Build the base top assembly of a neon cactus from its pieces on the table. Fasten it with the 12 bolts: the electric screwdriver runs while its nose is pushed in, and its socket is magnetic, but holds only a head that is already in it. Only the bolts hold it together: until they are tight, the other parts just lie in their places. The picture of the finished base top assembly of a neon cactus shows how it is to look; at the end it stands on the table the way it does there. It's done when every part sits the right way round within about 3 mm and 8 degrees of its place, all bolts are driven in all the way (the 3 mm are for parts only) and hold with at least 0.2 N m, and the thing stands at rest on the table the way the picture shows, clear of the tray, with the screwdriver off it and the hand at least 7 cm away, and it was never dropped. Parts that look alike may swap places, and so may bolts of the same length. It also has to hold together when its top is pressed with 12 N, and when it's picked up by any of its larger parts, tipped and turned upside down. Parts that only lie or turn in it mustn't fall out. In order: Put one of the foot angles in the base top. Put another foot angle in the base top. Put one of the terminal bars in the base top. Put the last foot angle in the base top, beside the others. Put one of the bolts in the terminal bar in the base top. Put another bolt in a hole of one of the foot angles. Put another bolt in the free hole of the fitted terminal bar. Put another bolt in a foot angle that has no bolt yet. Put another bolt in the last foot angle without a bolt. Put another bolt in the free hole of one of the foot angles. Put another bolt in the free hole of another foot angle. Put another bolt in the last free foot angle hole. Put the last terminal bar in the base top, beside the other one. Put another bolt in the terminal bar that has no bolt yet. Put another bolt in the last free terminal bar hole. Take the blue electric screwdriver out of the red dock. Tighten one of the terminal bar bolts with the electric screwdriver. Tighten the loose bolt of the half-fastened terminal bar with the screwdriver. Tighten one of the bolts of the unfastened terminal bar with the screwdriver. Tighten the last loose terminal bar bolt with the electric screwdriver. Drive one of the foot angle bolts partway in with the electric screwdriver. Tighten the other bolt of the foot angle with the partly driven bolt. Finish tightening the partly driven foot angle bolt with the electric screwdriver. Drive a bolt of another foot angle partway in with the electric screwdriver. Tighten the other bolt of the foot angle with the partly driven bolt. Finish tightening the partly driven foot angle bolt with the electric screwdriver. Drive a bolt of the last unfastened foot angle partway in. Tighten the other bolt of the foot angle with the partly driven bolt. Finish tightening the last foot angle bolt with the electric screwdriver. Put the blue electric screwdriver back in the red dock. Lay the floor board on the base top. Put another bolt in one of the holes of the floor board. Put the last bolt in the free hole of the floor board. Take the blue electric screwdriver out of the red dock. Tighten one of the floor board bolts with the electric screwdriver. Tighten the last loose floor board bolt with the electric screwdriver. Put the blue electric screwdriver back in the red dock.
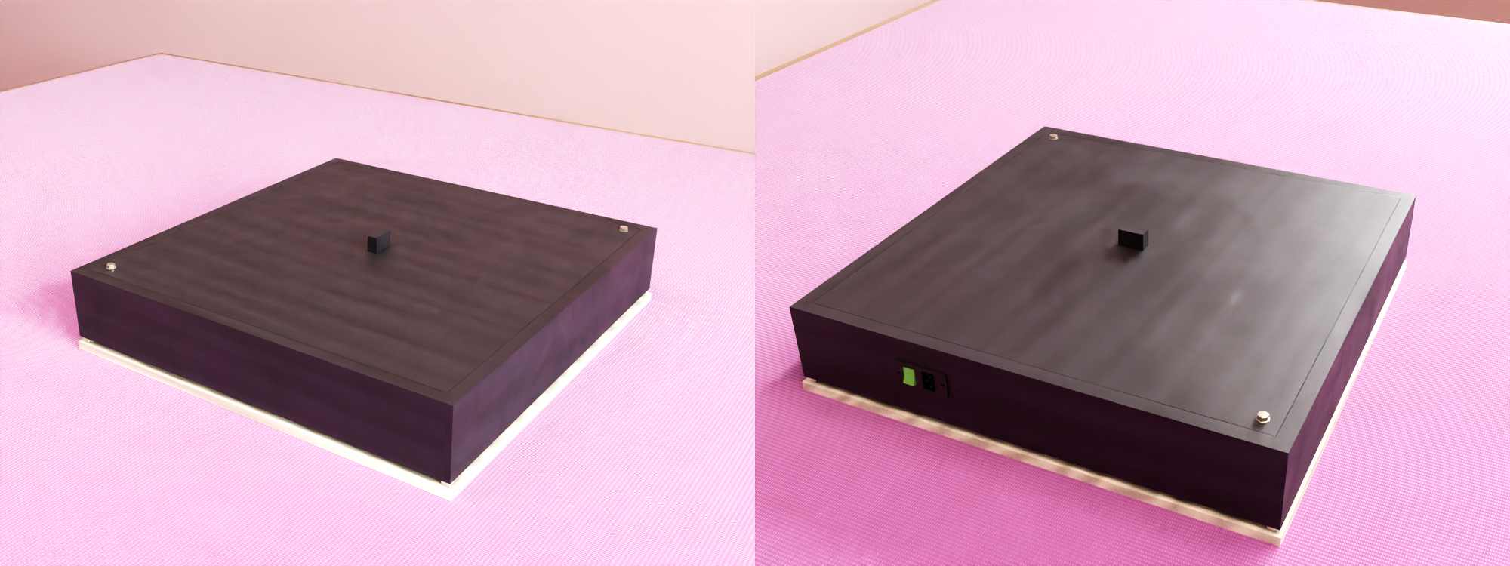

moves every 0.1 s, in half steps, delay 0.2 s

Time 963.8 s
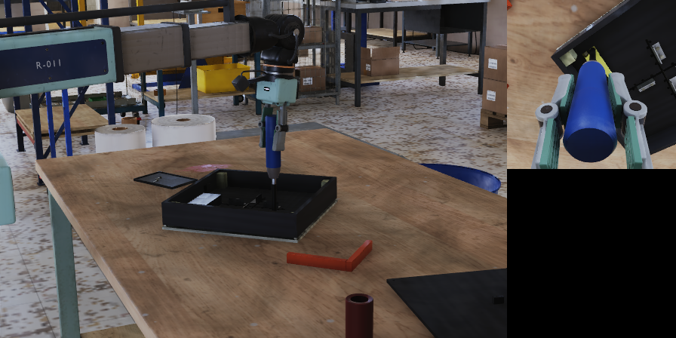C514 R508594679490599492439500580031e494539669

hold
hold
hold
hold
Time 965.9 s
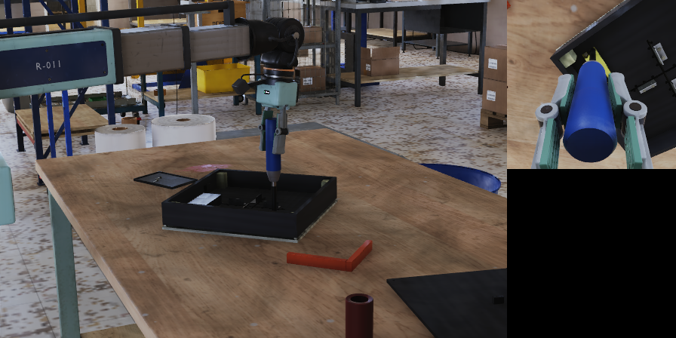C514 R508596679490599492439500580031e494540669

hold
hold
R500508500
hold
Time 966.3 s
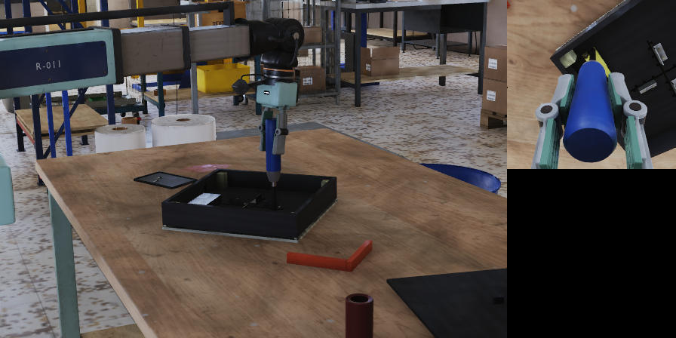C514 R508596678490599492439500580031e494540669

hold
hold
hold
hold
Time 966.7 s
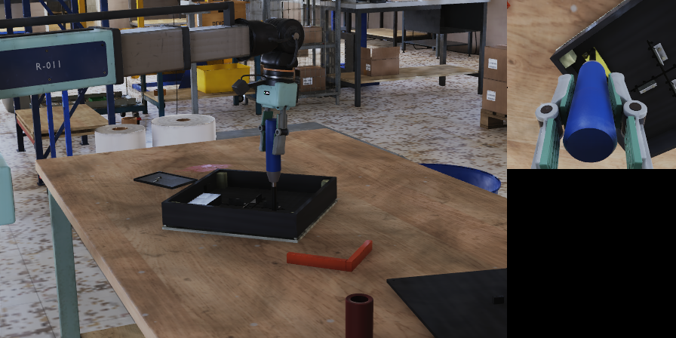C514 R508596678490599492439500580031e494540669

hold
hold
hold
hold
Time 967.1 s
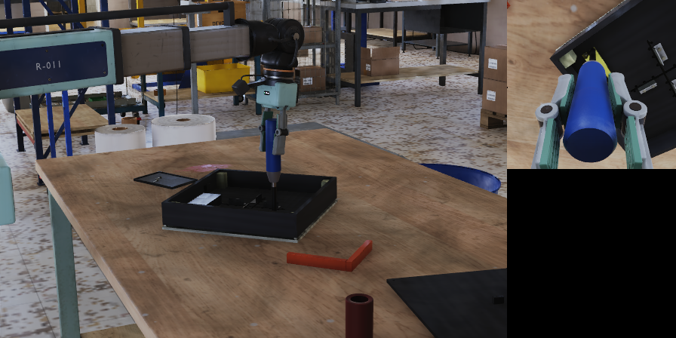C514 R508596678490599492439500580031e494540669

hold
R500508500
hold
hold
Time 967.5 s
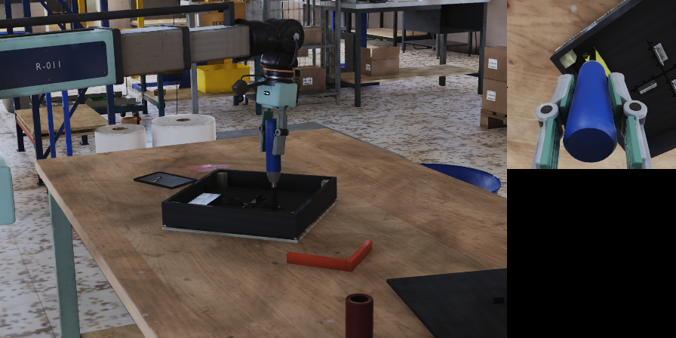C514 R508596678490599492439500580031e494540669

R500508500
hold
R500508500
hold
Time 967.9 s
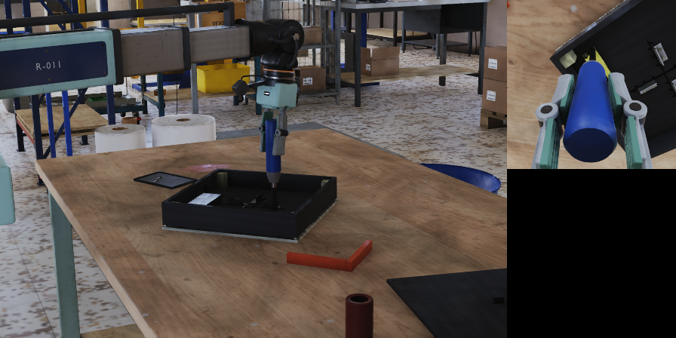C514 R508597678490599492439500580031e494541669

R500508500
hold
R500508500
hold
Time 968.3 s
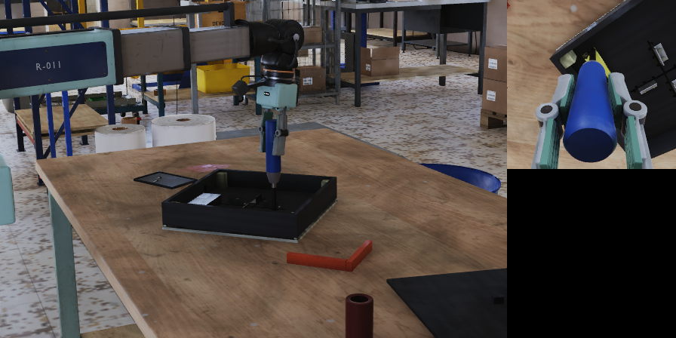C514 R508597678490599492439500580031e494541669

R500508500
hold
hold
hold
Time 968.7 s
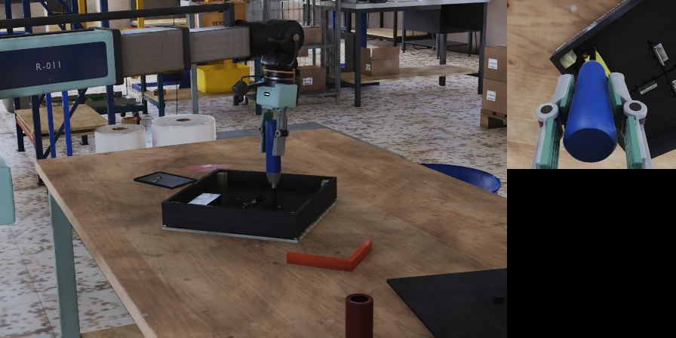C514 R508597678490599492439500580031e494541669

hold
hold
R500508500
hold
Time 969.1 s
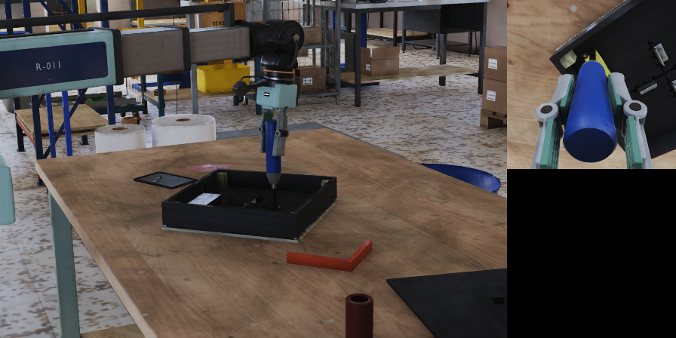C514 R508597678490599492439500580031e494541669

hold
R500510500
hold
hold
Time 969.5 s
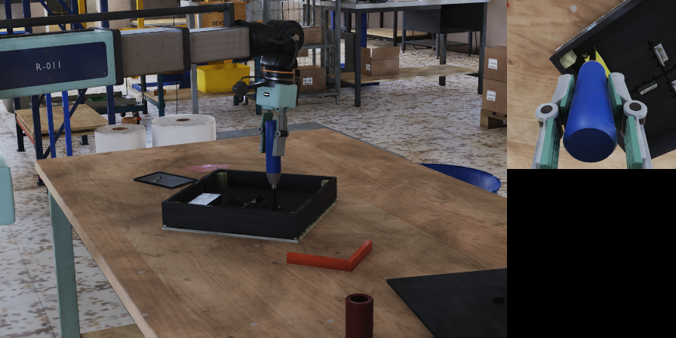C514 R508597679490599492439500579031e494541669

R500508500
hold
hold
R500510500
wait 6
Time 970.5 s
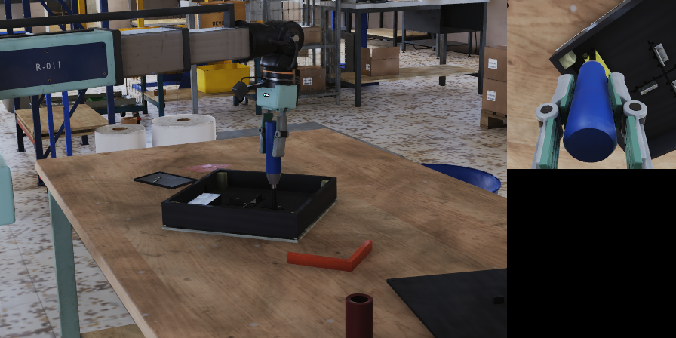C514 R508597679490599492439500580031e494541669

hold
R500510500
hold
hold
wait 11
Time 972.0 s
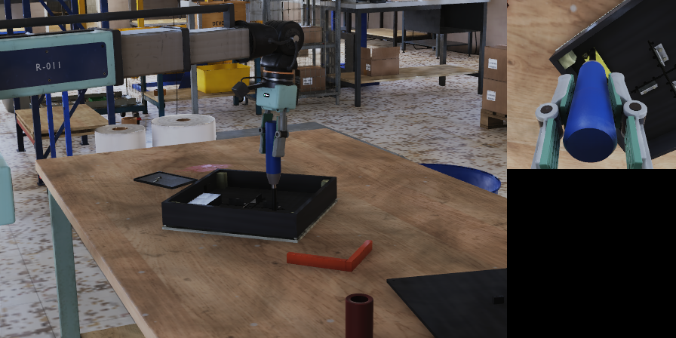C514 R508597679490599492439500580031e494541669

hold
hold
hold
hold
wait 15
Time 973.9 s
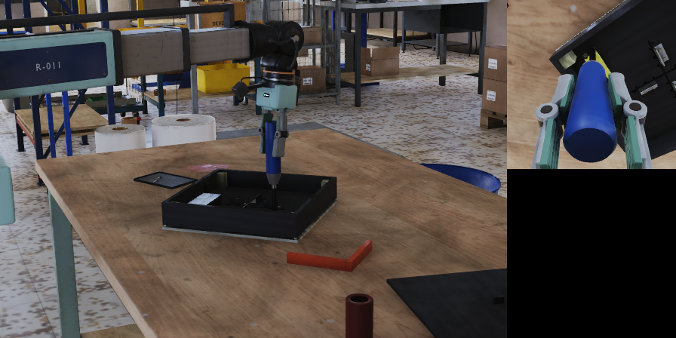C514 R508597679490599492439500580031e494541669

hold
hold
hold
hold
hold
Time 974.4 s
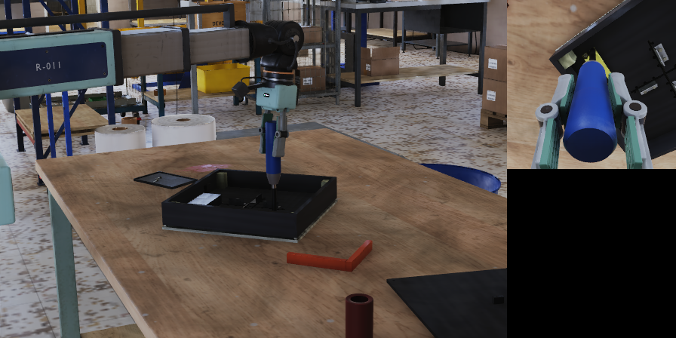C514 R508597679490599492439500580031e494541669

hold
R500504500
R500500500
R500494500
R500492500
R500486500
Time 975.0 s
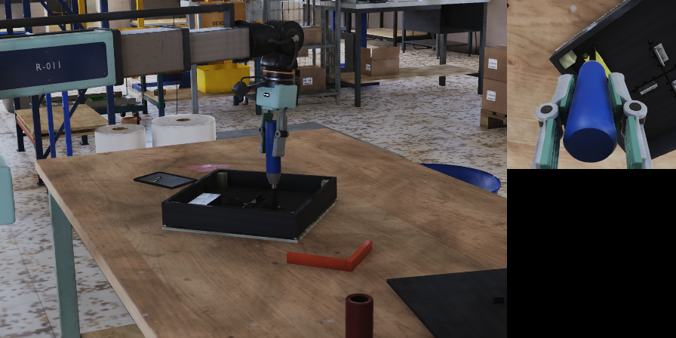C514 R508597679490599492439500580031e494541669

R501480498
R501476498
R501476498
R503484495
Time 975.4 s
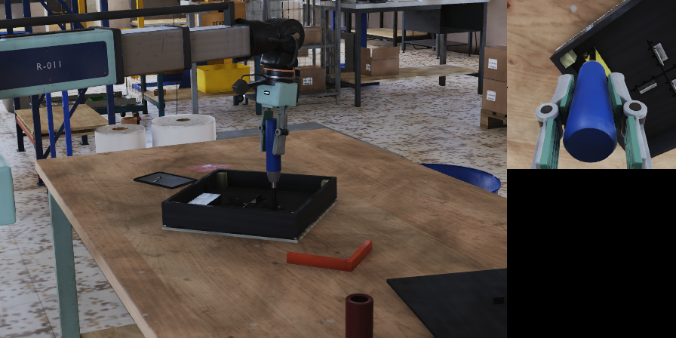C514 R508596679490599492439500580031e494540669

R505488491
R506494490
R505500491
R503504495
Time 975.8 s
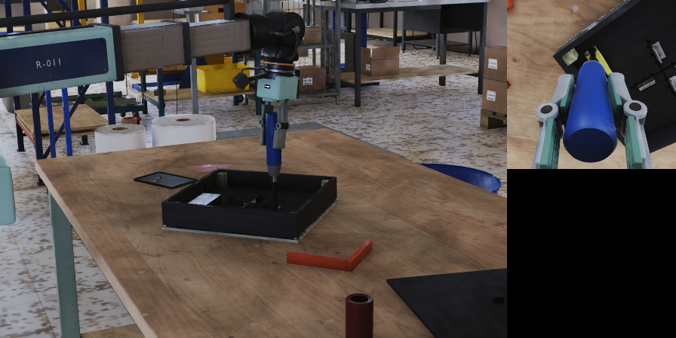C514 R508593678490599492439500580031e494537668

hold
R501504498
hold
R500500500
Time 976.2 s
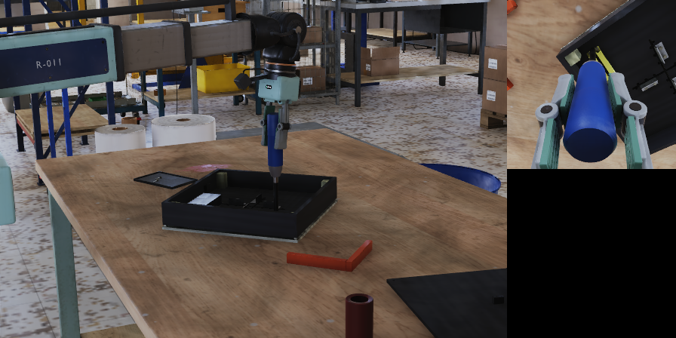C514 R509593677490599492439500580031e495537667

hold
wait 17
R500500500
R500504500
R500506500
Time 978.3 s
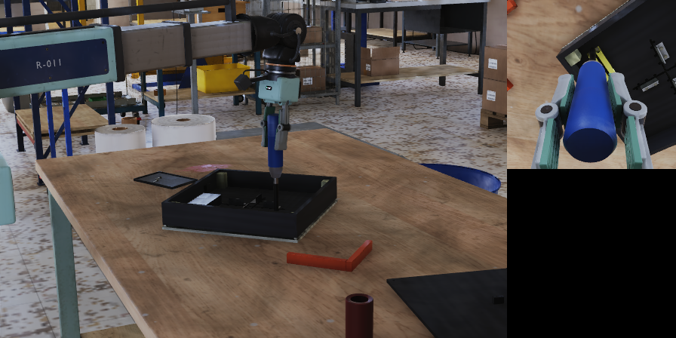C514 R509594677490599492439500580031e495538667

R500506500
R500506500
R500506500
hold
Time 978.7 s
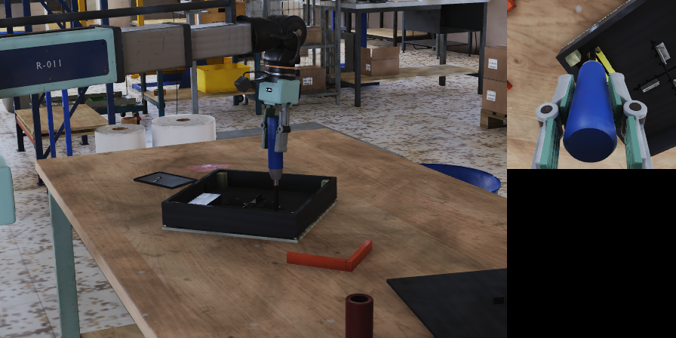C514 R509595677490599492439500580031e495539667

R500504500
hold
hold
hold
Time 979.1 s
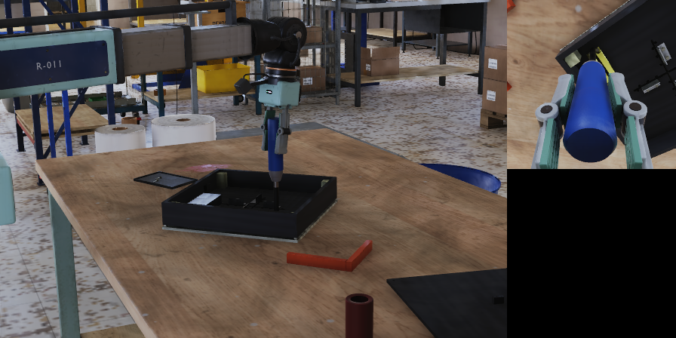C514 R509596677490599492439500580031e495540667

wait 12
R502498501
R503498499
R504498500
hold
R504498500
hold
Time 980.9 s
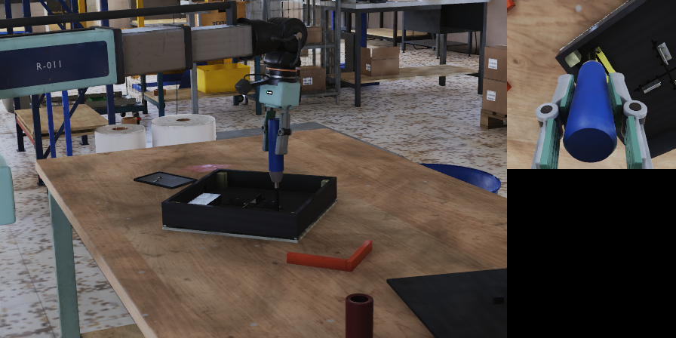C514 R509596677490599492439500580031e495540667

R504498500
hold
R505498498
hold
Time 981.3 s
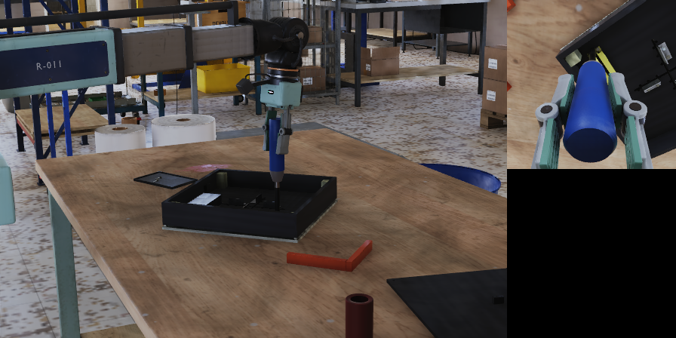C514 R510596677489599492439500580031e496540667

R505500498
hold
hold
R500498500500500500500
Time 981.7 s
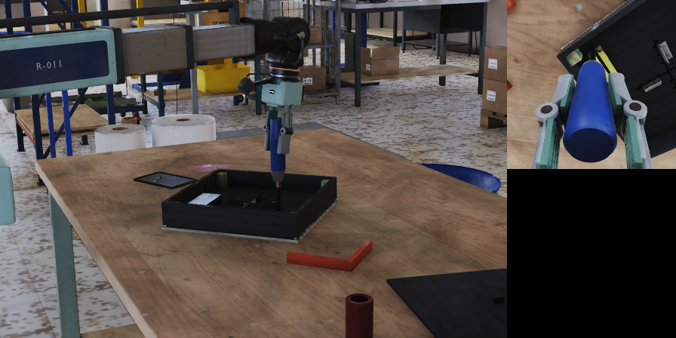C514 R510595677489599492439500580031e497540667

hold
hold
hold
hold
hold
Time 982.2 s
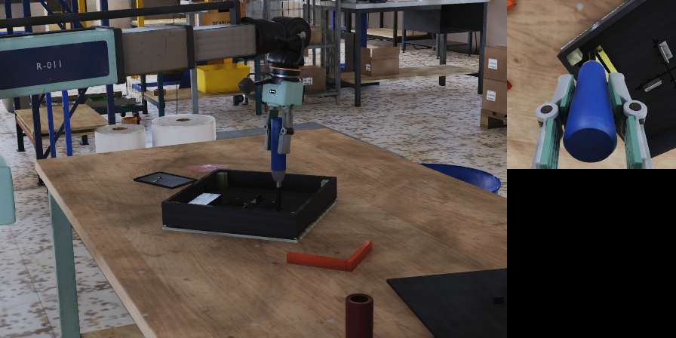C514 R510595677489599492439500580031e497539667

hold
R497498501
R496496500
R496492500
R496488500
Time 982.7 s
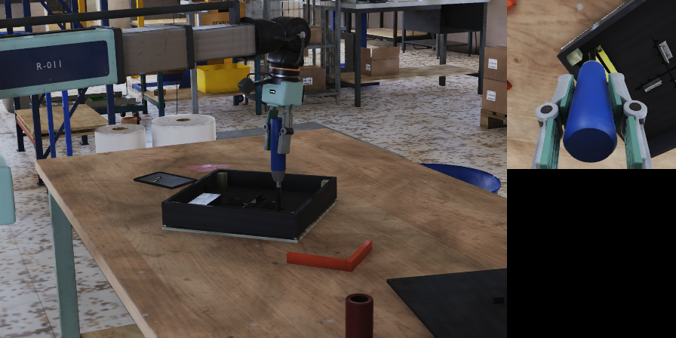C514 R510595677489599492439500580031e497539667

R498484499
R498482499
R500482500
R503482502
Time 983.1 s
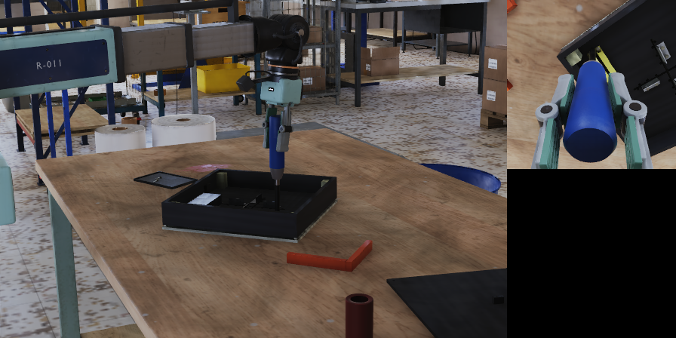C514 R510594677489599492439500580031e496538667

R510484506
R518486508
R524492511
R524498511
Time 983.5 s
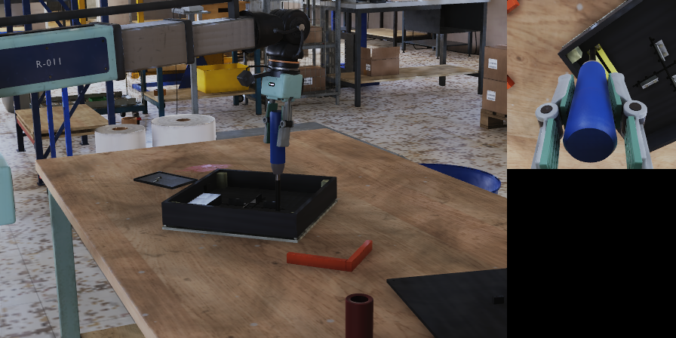C514 R510592677489599492439500580031e496536667

R518504508
R513506505
R508506502
R503504502
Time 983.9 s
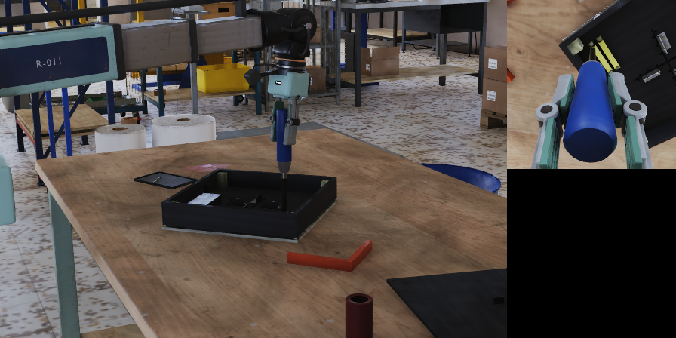C514 R514591679489599492439500580031e500536669

hold
hold
hold
hold
hold
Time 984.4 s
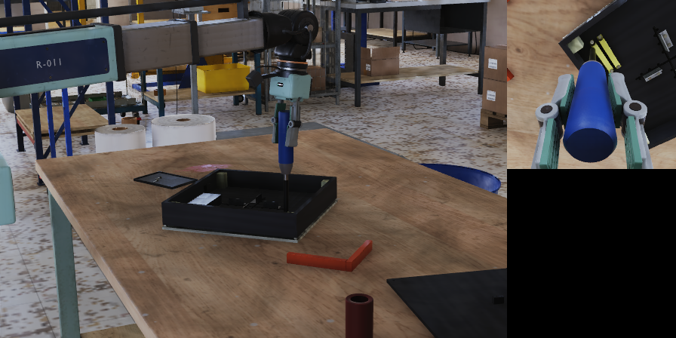C514 R514592679489599492439500580031e501537669

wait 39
R500496500
R498492499
R493488496
R484488491
R478494485
R475500483
R478506485
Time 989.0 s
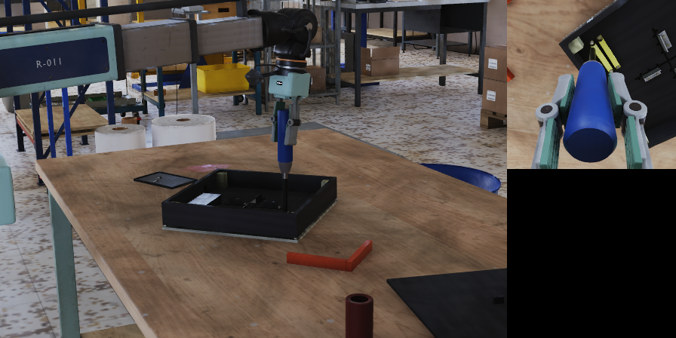C514 R514591678489599492439500580031e500536669

R484510491
R491512495
R495510497
R498506499
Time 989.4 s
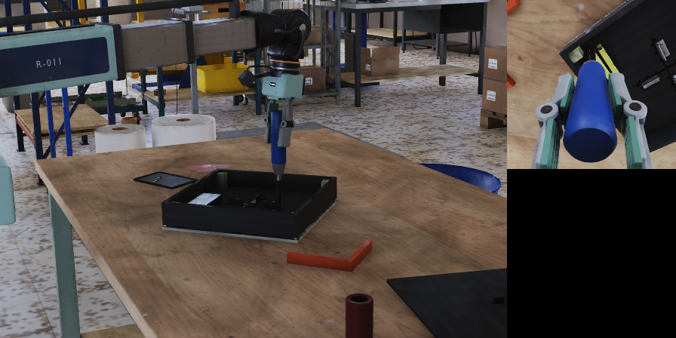C514 R511592676489599492439500580031e497536667

hold
hold
hold
hold
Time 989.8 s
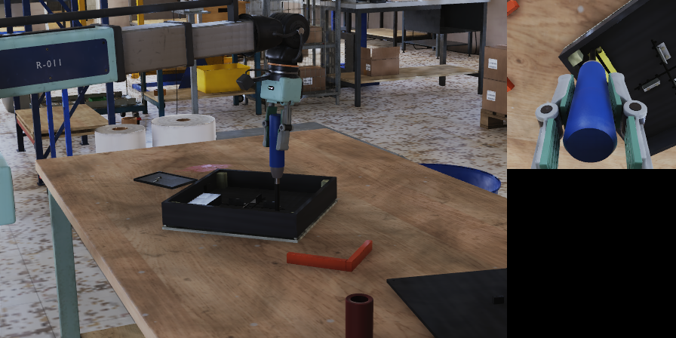C514 R510594676489599492439500580031e496538667

hold
hold
hold
hold
hold
hold
hold
hold
hold
hold
hold
R499498497
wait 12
R500500500
R500504500
R500506500
R500508500
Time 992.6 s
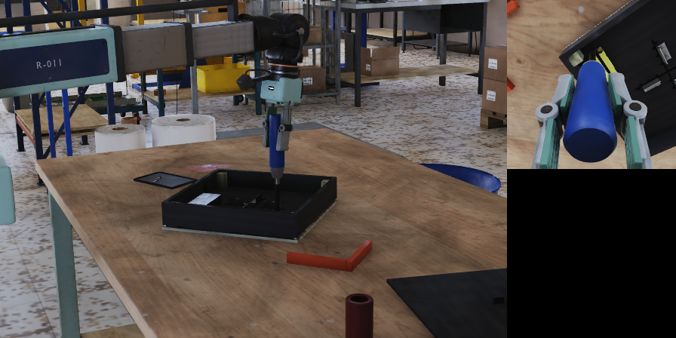C514 R510594676489599492439500580031e496538666

R500508500
R500508500
R498508499
R498506499
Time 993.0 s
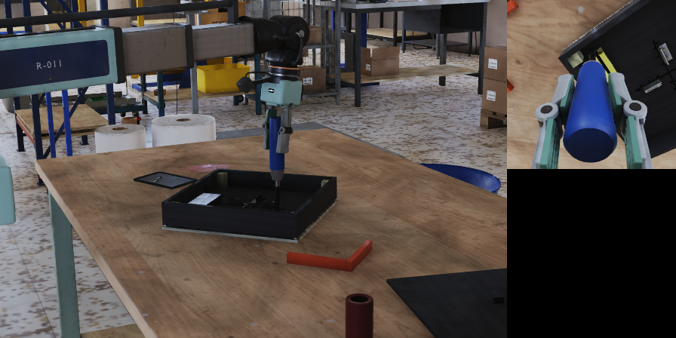C514 R510595676489599492439500580031e496539666

R498504499
R500504500
hold
R500502500
